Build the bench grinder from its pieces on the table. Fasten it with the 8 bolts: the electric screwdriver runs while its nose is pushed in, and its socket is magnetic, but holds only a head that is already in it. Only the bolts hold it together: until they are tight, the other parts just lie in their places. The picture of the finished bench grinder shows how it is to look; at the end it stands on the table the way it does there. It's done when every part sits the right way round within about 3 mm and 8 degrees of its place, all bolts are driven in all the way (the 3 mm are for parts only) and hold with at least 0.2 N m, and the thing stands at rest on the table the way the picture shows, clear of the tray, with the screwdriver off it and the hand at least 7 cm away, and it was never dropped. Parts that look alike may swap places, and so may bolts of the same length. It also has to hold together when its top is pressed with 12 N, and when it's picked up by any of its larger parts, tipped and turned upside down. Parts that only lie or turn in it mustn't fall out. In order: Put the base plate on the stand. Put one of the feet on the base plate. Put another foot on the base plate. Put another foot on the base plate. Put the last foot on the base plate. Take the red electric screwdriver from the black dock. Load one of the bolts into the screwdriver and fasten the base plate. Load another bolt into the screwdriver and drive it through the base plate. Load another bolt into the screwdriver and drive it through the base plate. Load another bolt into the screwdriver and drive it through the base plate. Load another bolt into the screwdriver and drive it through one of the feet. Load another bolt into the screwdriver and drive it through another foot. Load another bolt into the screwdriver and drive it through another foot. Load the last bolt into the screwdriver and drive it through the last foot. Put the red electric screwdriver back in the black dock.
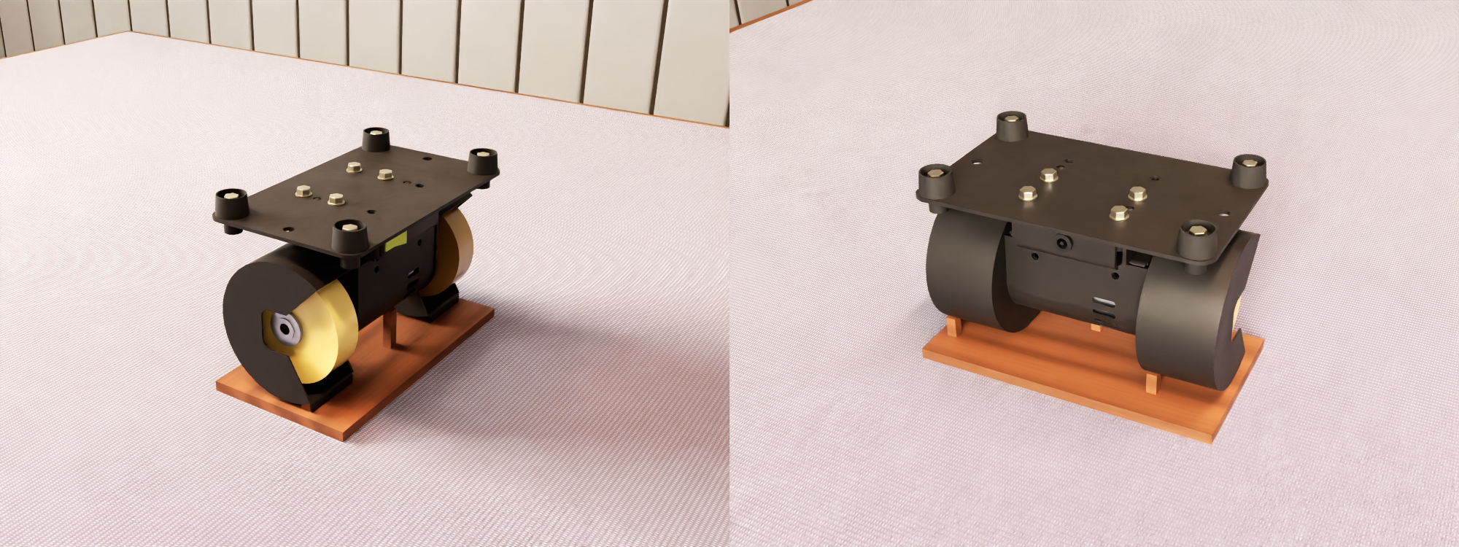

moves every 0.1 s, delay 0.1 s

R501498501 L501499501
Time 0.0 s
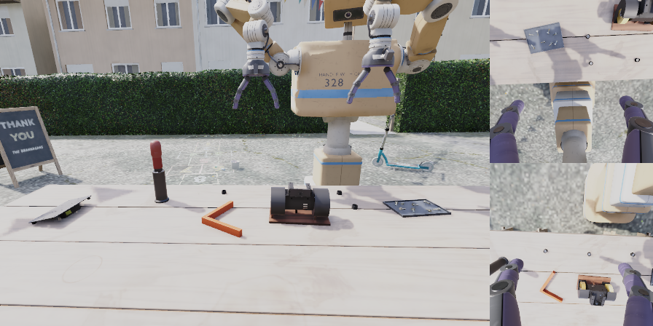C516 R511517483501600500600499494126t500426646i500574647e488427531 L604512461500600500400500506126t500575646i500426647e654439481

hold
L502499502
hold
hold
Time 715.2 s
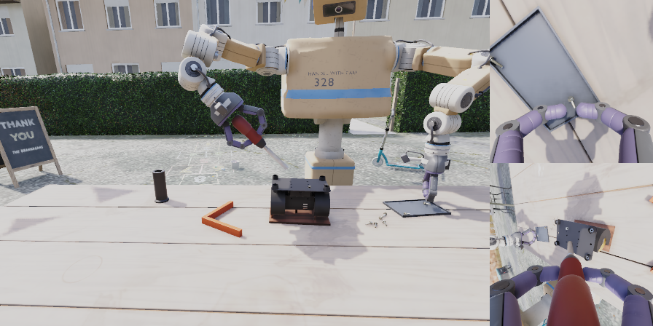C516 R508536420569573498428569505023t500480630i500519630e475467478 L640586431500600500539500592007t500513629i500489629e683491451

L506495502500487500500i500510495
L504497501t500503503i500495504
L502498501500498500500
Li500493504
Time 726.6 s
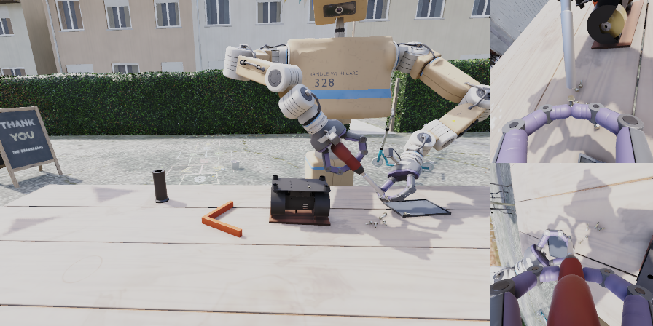C516 R573554415569573498427569505023t500480630i500519630e497484463 L598579411437555445465544583000t500507628i500493629e692518466

hold
hold
hold
hold
hold
hold
hold
hold
hold
hold
Lt500490495
hold
hold
hold
hold
hold
Lt500491494i500519483
hold
hold
hold
hold
hold
hold
hold
hold
hold
hold
hold
hold
hold
Lt500491495
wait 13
Li500520482
hold
hold
hold
hold
R502499501501502500500
R504500501502503500500
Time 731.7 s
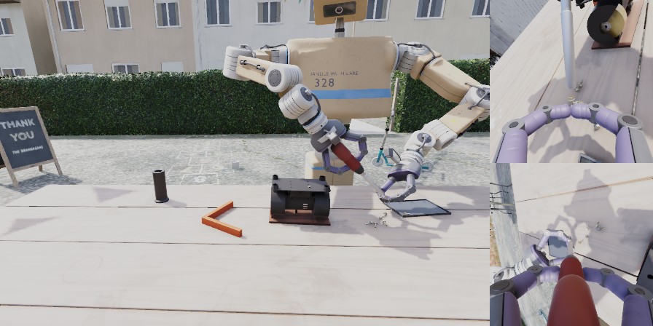C516 R574554415569573498428569506023t500480630i500519630e497484463 L598579411437555445465544583000t500507628i500493629e692518466

R504501501503503499500
R504501502503503499500 L500498501
R503500502502502500500
R502499501
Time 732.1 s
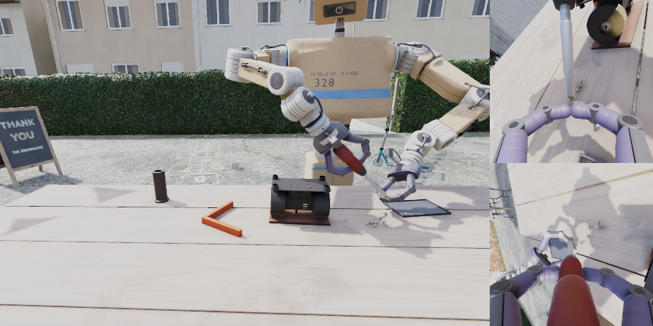C516 R576555415569572498429569512023t500480630i500519630e498485463 L598579411437555445465544583000t500507628i500493629e692518466

R501498501497497500500
R501498502494494500500
R500498502497498500500
R500499502504504500500
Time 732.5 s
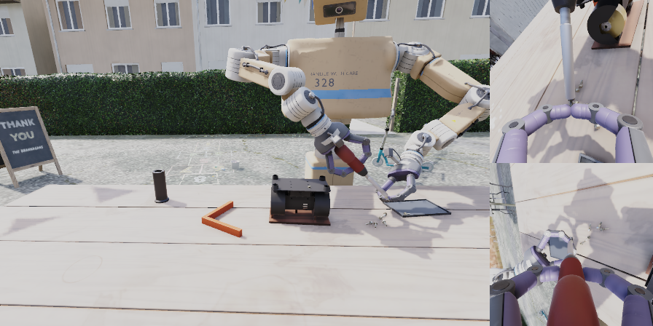C516 R576556415569572498428569506023t500480630i500519630e498485463 L598579411437555445465544583000t500507628i500493629e692518466

R500499501508507500500
R500499501508508500500
R501499502
R501498501499499500500t500513493
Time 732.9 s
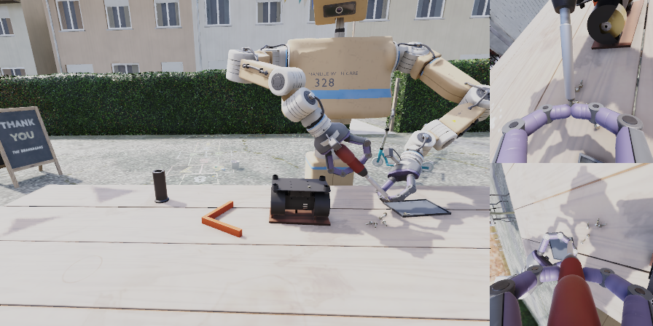C516 R576556415569572499429568519023t500480629i500519630e499486462 L598579411437555445465544583000t500507629i500493629e692518466

R501498501496496500500
R500498502495496500500
hold
hold
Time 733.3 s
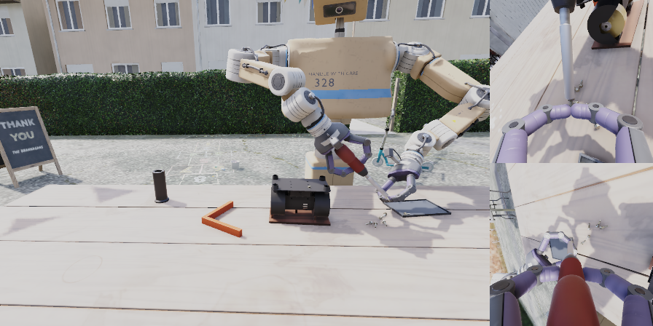C516 R576556415569572498429569512023t500480630i500519630e499486463 L598579411437555445465544583000t500507629i500493629e692518466

hold
hold
hold
hold
hold
hold
hold
hold
hold
hold
hold
hold
hold
hold
Li500520481
hold
hold
Lt500492496
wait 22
R499497501
hold
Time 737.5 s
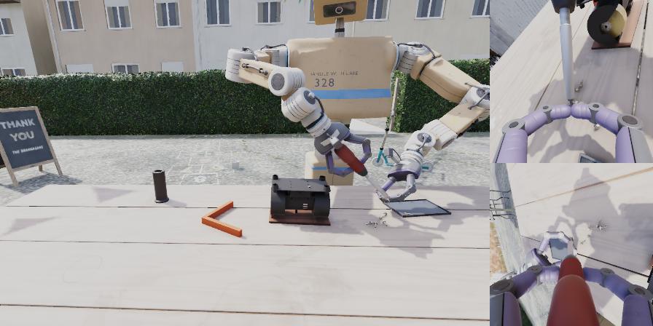C516 R576556415569572498429569512023t500480630i500519630e499486463 L598579411437555445465543583000t500507629i500493629e692518466

R498498501
R498499501
R499499501
R500499501499499501500
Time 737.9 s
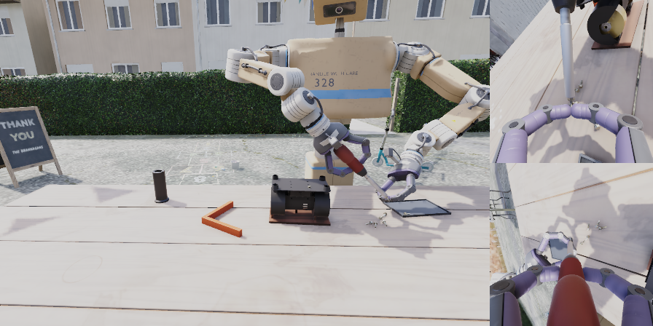C516 R575556414569572498429569512023t500480630i500519630e498486463 L598579411437555445465544583000t500507629i500493629e692518466

R501499501496496501500
R501498502495495500500
R501498503499499500500
R500499502505505500500
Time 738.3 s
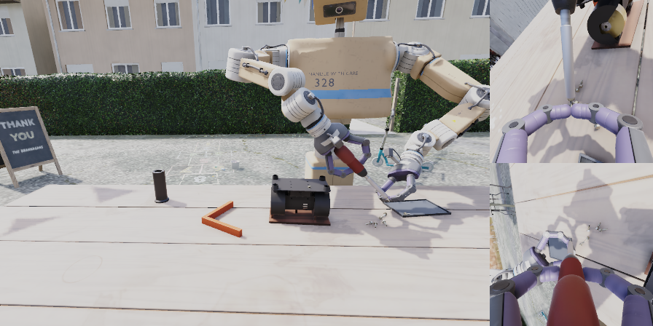C516 R576556415569572498428569507023t500480630i500519630e499485462 L598579411437555445465544583000t500507629i500493629e692518466

R500499502508508500500
R500499501507507499500
R500499502502502500500
R501499502498498500500
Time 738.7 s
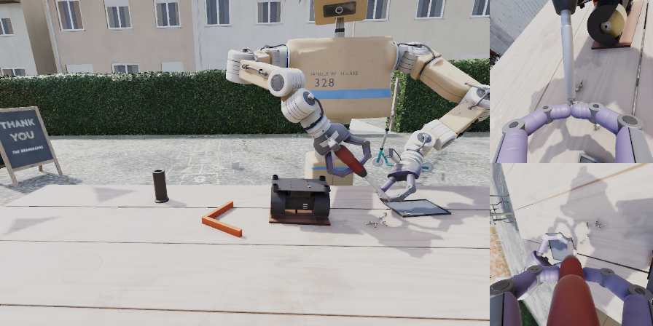C516 R576556415569572498429568519023t500480630i500519630e499486463 L598579411437555445465544583000t500507629i500493629e692518466

R501498502496496500500
R500498502496496500500
hold
hold
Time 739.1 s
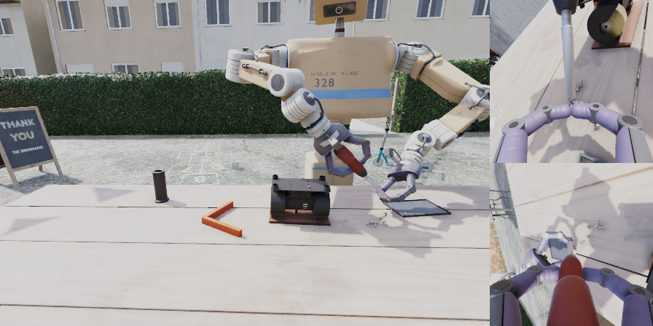C516 R576556415569572498429569512023t500480630i500519630e499486463 L598579411437555445465544583000t500507629i500493629e692518466

hold
hold
hold
hold
hold
Li500520480
hold
hold
hold
hold
hold
hold
Ri500478486
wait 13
Lt500488492i500516491
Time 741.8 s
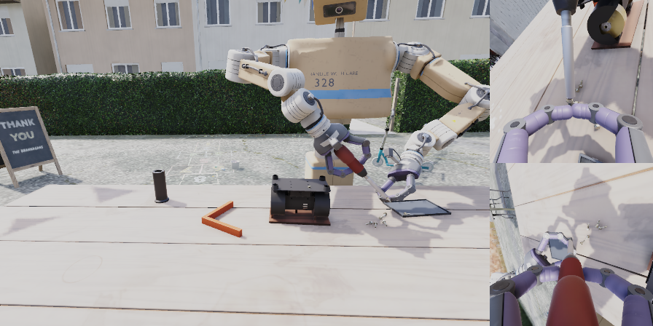C516 R576556415569572498429569512023t500480630i500519630e499486463 L598579411437555445465544583000t500507629i500495626e692518466

hold
hold
Lt500489493i500517489
Li500517488
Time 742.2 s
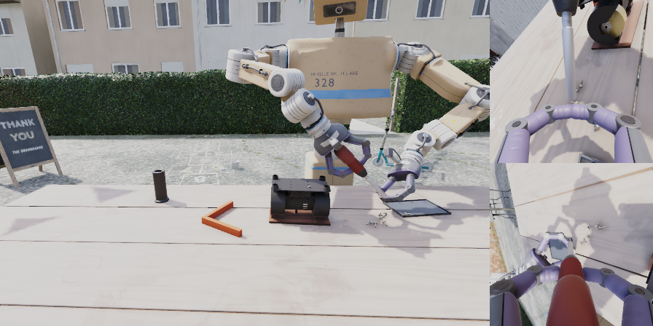C516 R576556415569572498429569512023t500480630i500519630e499486463 L598579411437555445465544583000t500504628i500496628e692518466

Lt500488493
Lt500488492i500518487
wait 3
R499497501
R498496502
R500498502
hold
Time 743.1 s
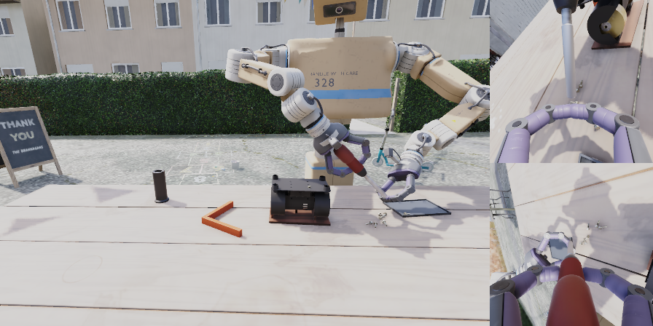C516 R576556415569572498429569512023t500480630i500519630e498486463 L598579411437555445465544583000t500504628i500496629e692518466

hold
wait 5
R497496501
R494493502
R492490502
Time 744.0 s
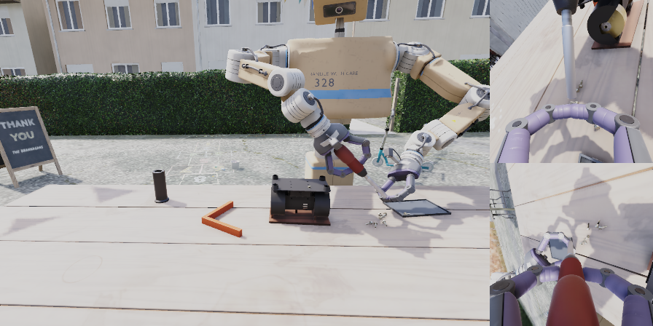C516 R575556415569572498429569512023t500480630i500519630e497485463 L598579411437555445465544583000t500504628i500496629e692518466

R491489501
R491490501
R492491502
R495493502
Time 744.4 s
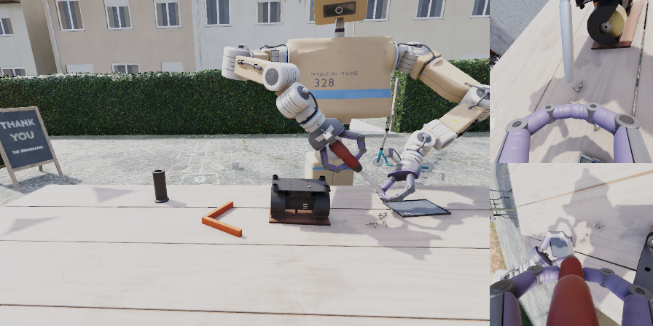C516 R571552415569572498429569512023t500480630i500519630e495483464 L598579411437555445465544583000t500504628i500496629e692518466

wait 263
Ri500478487
hold
hold
hold
hold
hold
hold
hold
hold
hold
hold
hold
hold
hold
hold
hold
hold
hold
hold
hold
hold
hold
hold
hold
hold
hold
hold
hold
hold
hold
hold
hold
hold
hold
hold
hold
hold
hold
hold
hold
hold
hold
hold
hold
hold
hold
hold
hold
hold
hold
hold
hold
hold
hold
hold
hold
hold
hold
hold
hold
hold
hold
hold
hold
hold
hold
hold
hold
hold
hold
hold
hold
hold
hold
hold
hold
hold
hold
hold
hold
hold
hold
hold
hold
hold
hold
hold
hold
hold
hold
hold
hold
hold
hold
hold
hold
hold
hold
hold
hold
hold
hold
hold
hold
hold
hold
hold
hold
hold
hold
hold
hold
hold
hold
hold
hold
hold
hold
hold
hold
hold
hold
hold
hold
hold
hold
hold
hold
hold
hold
hold
hold
hold
hold
hold
Ri500478486
hold
hold
hold
hold
hold
hold
hold
hold
hold
hold
hold
hold
hold
hold
hold
hold
hold
hold
hold
hold
hold
hold
hold
hold
hold
hold
hold
hold
hold
hold
hold
hold
hold
hold
hold
hold
hold
hold
R500494502 Lt500491493i500516489
R499489502 Lt500498498i500506496
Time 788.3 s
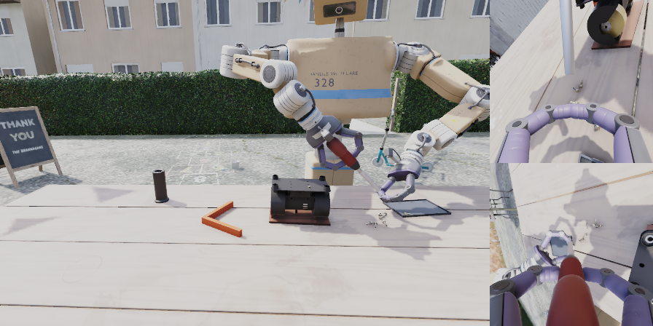C516 R570551415569572498429569512023t500480630i500519630e494482464 L598579411437555445465544583000t500504628i500496629e692518466

R500482502 Lt500505501i500497501
R501477502 Lt500505502i500496502
R500478501 Lt500507501i500493502
R500483502 Lt500503500i500496501
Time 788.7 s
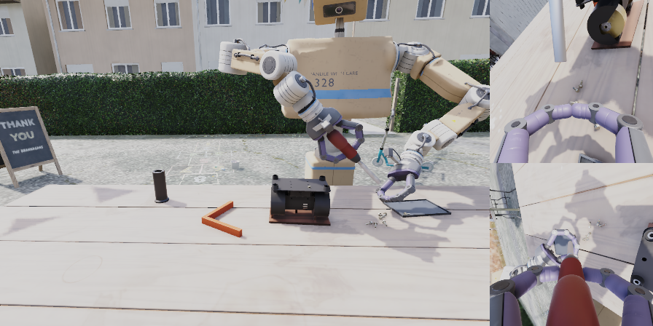C516 R571544415569572498429569512023t500480630i500519630e493478465 L598579411437555445465544583000t500508630i500493630e692518466

R500490502 Lt500504500i500495501
R500495502 Li500497500
hold
hold
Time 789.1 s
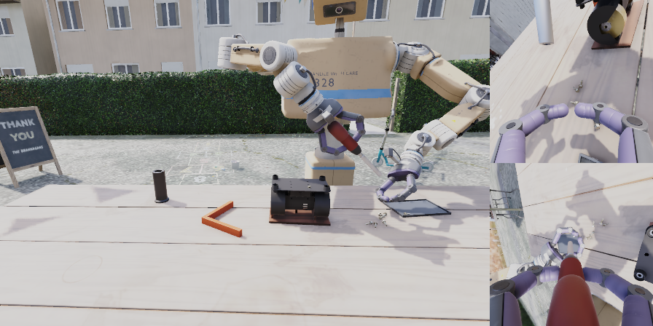C516 R570541415569572498429569512023t500480630i500519630e492477465 L598579411437555445465544583008t500513630i500488631e692518466

hold
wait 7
B500499495
B500494481
B501489464
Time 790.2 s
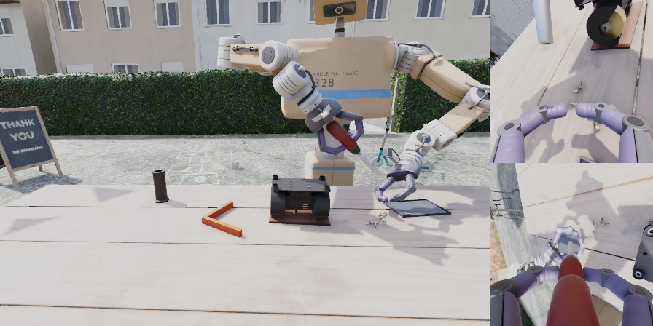C516 R567540416569572497429569514023t500480630i500519630e490477467 L595579411436555447467543584009t500513630i500487630e689518464

B501486453
R497499501 B501486451
B500488459
B500492474
